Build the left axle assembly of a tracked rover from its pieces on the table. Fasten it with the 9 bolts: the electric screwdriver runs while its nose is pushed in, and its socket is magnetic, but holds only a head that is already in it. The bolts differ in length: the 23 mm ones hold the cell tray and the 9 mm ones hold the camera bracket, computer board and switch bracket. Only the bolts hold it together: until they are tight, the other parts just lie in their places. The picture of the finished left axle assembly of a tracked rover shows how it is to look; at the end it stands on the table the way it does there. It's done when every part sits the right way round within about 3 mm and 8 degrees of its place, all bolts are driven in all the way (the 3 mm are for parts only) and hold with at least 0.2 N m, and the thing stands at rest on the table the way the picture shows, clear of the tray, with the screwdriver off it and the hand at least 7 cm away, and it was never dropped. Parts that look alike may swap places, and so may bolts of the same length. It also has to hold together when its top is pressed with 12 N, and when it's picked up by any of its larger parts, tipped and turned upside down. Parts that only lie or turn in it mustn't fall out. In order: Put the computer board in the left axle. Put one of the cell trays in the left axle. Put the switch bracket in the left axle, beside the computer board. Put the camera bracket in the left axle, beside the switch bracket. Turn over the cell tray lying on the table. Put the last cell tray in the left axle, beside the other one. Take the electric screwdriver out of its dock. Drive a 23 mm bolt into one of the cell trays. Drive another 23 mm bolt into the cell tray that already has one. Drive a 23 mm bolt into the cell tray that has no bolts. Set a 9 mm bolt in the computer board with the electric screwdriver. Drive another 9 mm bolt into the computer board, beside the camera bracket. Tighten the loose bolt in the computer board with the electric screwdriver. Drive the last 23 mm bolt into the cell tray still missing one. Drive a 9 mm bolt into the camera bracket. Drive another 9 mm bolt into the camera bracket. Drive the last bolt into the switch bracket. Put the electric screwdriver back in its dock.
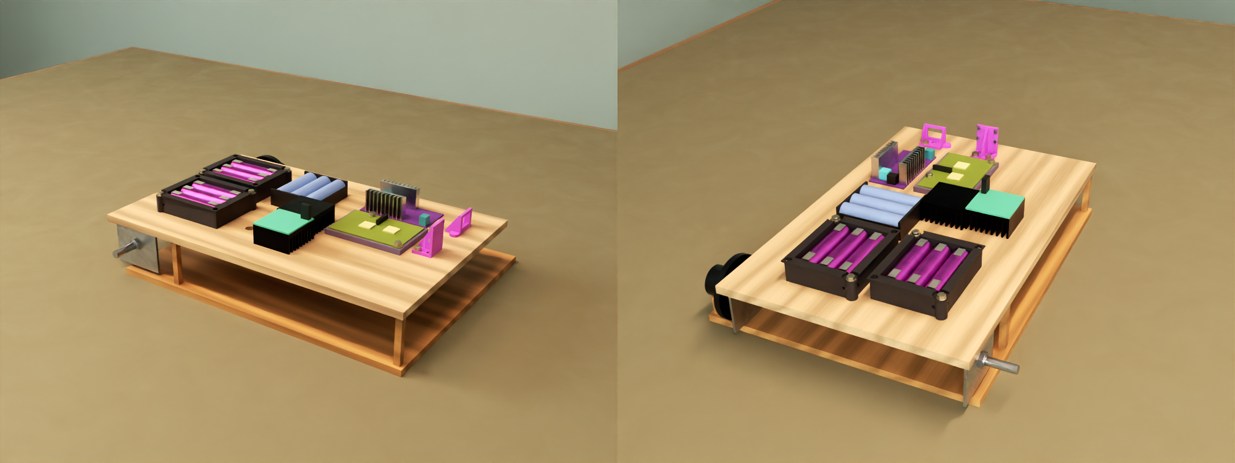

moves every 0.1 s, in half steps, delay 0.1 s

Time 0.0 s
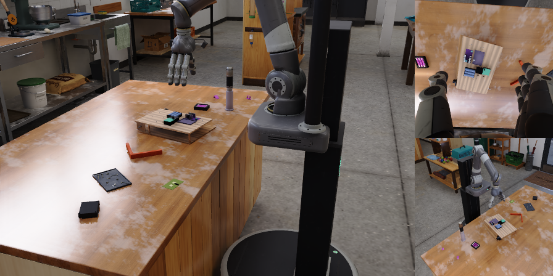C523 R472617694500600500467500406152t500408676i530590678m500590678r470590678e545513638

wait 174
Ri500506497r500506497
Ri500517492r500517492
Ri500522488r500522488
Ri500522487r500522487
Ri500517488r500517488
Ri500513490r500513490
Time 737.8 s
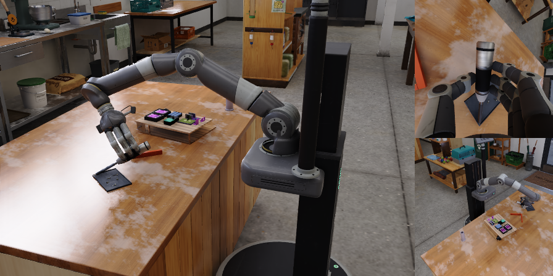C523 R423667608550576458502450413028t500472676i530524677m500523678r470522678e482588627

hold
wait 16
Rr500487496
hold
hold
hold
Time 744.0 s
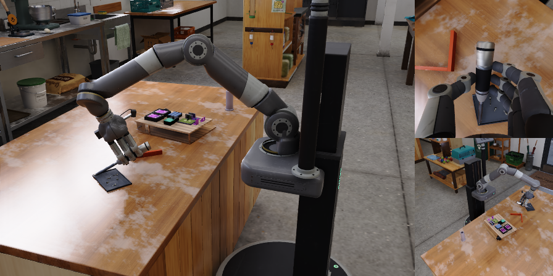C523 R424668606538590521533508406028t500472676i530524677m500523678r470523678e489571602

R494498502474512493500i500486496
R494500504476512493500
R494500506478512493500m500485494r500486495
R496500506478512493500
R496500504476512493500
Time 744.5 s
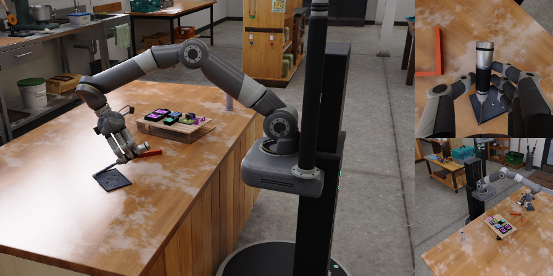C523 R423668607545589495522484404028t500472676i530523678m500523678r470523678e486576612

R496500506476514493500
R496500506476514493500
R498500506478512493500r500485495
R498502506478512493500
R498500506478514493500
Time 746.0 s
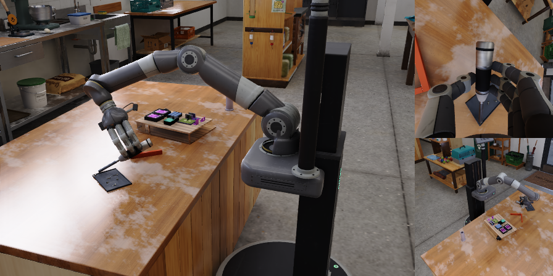C523 R425665610551575458502451413027t500472676i530523678m500523677r470523678e484585628

R489486525502500492500
R495492514
hold
hold
hold
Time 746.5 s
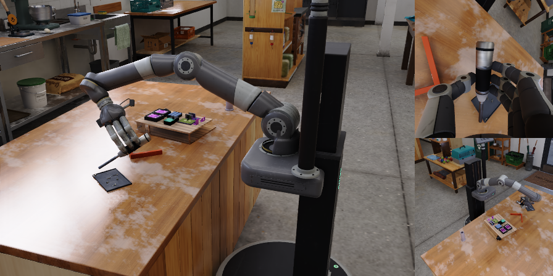C523 R423662614554573459499452413027t500472676i530523678m500523677r470523678e481591628

hold
Rm500486495
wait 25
R500498498500502500500
R503498484500510498500
R506498466500520498500
R508500450500528500500
R509500441500534502500
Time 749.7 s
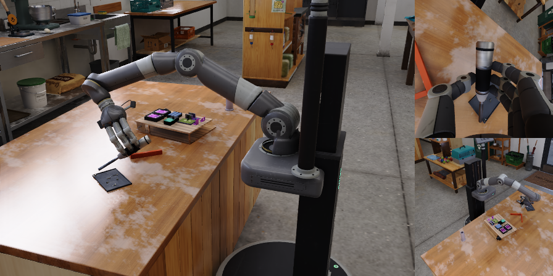C523 R423663609550573454490452413027t500472676i530523678m500523677r470523678e482588628

R507498438500538500500
R503498440500536500500
R500504456500524502500
R499508476500514502500
R496506490
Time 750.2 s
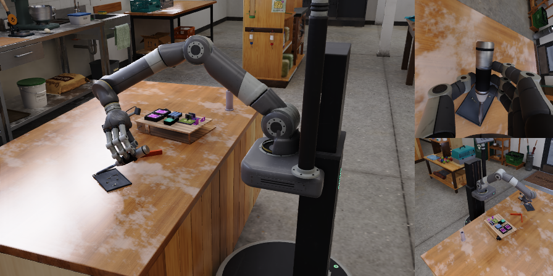C523 R424664594536573442466452419027t500472676i530523678m500523677r470523678e490576625

R496502498
R494500498
R494500502
R496500508500496500500
R499500516500488500500
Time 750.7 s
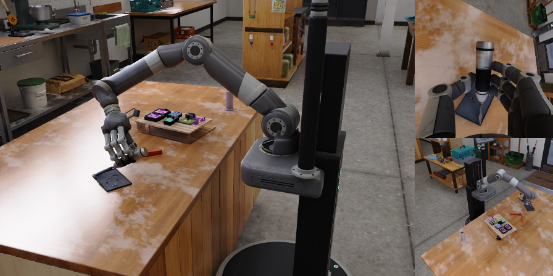C523 R423665594535573441465452419027t500472676i530523678m500523677r470523678e489576625

R497500530500478500500
R496498538500468500500
R494498540500464500500
R494498538500466500500
R494500532500472500500
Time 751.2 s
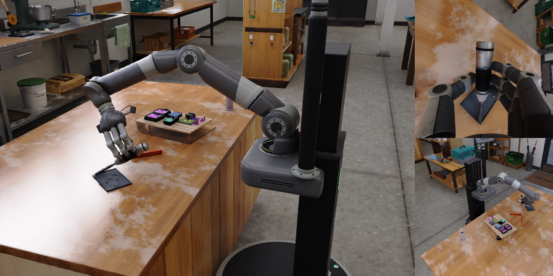C523 R422665603548574452487452413027t500472676i530523678m500523677r470523678e484585626

R497502524500478500500
R505508516498486506500
R510514508497496512500
R506508504i500486495
R496500500502500504500
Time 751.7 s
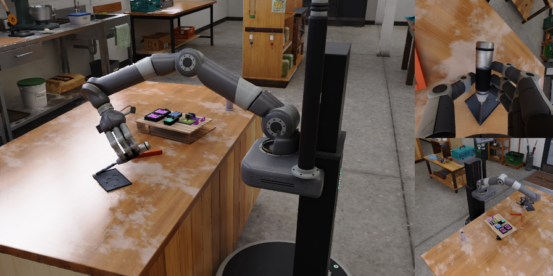C523 R423668608550576457502450413027t500472676i530523678m500523677r470523678e482588628

R494498496512494503500
R498496496520490505500
R500496494524488507500
R500498496524488507500
R498498496526490507500
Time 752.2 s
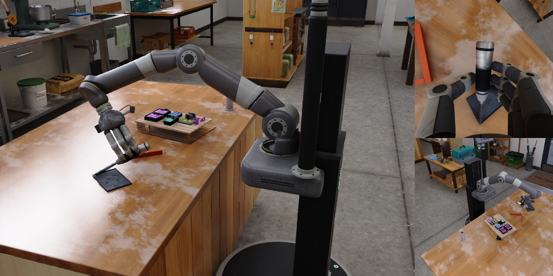C523 R422668608548583473510464407027t500472676i530523678m500523677r470523678e483584623

R498498494526488507500e506474456
R500496496524488507500
R500496496524488507500
R500498496524488507500
R500498494524488507500
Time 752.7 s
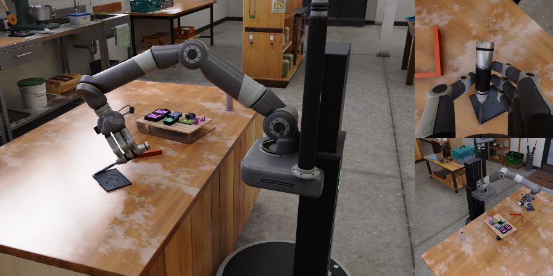C523 R423668607544590498522486403027t500472676i530523678m500523677r470523678e485577613

R500498494524488507500
R500498494526488507500
R500498494526488507500
R500498494524488507500
R500500494524488507500
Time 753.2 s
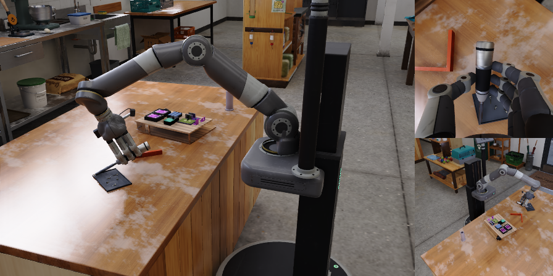C523 R423668606538590523533510406027t500472676i530523678m500523677r470523678e488571604

R500502496524488507500
R500500496524488507500
R500500496524488507500
R500500496526488507500
R500500496526488507500m500487496
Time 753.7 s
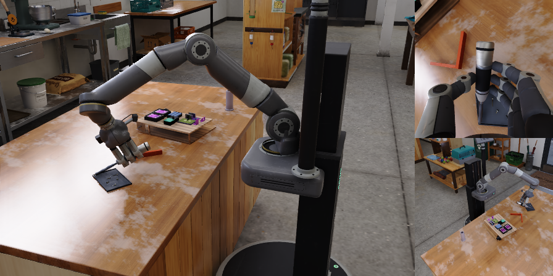C523 R423668606528584546541533415027t500472676i530523678m500523677r470523678e491568595

R500502496524488507500
R500502496522488507500
R500500498514492503500r500485494
R500498498502498500500
R500498504488506497500
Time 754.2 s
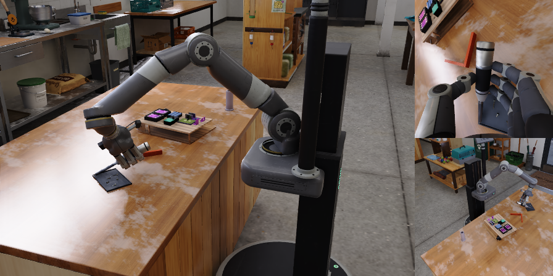C523 R424669605520576562546549426028t500472676i530524678m500523678r470523678e492568587

R502496506478510493500
R502494508472514491500
R500494508467516490500
R496496508467516490500
R496496508468516492500
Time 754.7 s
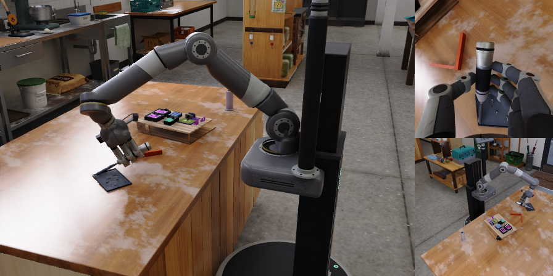C523 R424668606531586540539527412028t500472676i530524678m500523678r470523678e491568595

R498496506468516492500r500485495
R496496506468516492500
R494498504472514491500
R494498502476512493500
R496498502476512493500
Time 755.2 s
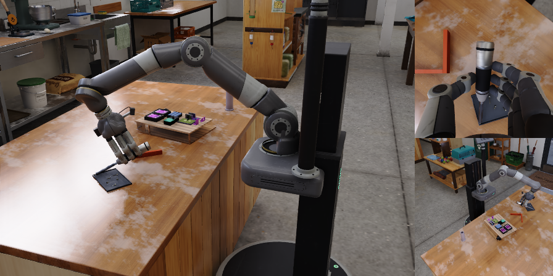C523 R423668607542590509527497404028t500472676i530524678m500523678r470523678e487573606

R498498506476512493500
R498500506476512493500
R498500504476512493500
R498500504478512493500
R498500504478512493500
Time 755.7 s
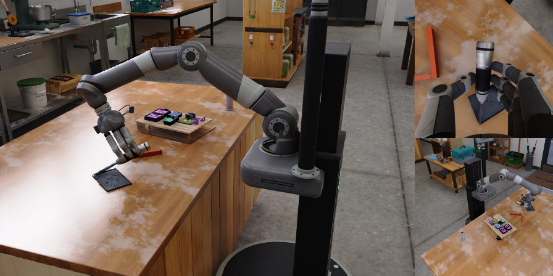C523 R423668607548586484515474405028t500472676i530524678m500523678r470523678e484579616

R498500504476512495500
R498502506476512495500
R498500504478510493500
R498502504482508493500
R498500504490506496500
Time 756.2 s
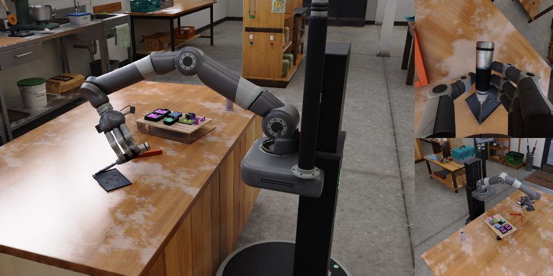C523 R422668608550578461504453412028t500472676i530523678m500523678r470523678e482586624

hold
R504498500
R510496504
R514488505
R514484505500500498500
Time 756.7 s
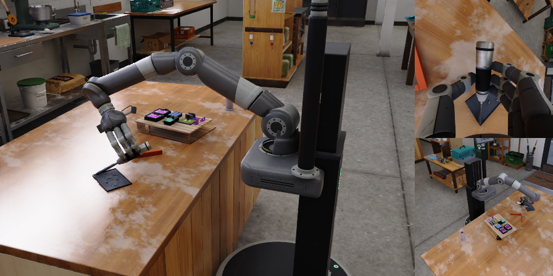C523 R424667609550576458502451413028t500472676i530523678m500523678r470523678e483586627

R503482514500500496500
R493482524502500492500
R487484529504500490500
R489488521502500492500
R494494510
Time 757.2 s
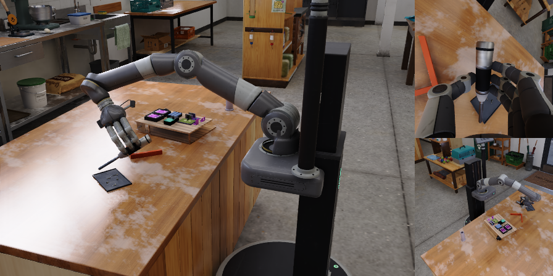C523 R423663614554574459499452412028t500472676i530523678m500523678r470523678e481589627

hold
hold
R500498500
hold
hold
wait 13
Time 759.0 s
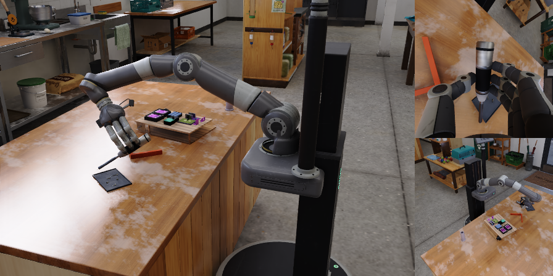C523 R423663615554573459499452412028t500472676i530523678m500523678r470523678e480591628

hold
hold
hold
hold
hold
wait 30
